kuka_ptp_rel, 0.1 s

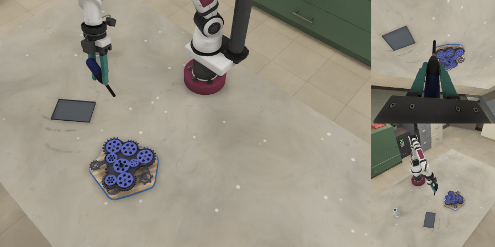R joints 22 13 102 -1 66 -62, 396 -98 252, 25 16 -95, -24 96 10, 30. Camera 731 574 1024, -42 -39 -82, -68 73 0

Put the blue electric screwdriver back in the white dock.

PTP_REL {A1 2.22, A2 -0.75, A3 -0.05, A4 -2.41, A5 0.25, A6 6.00}
GRIP(19.6)
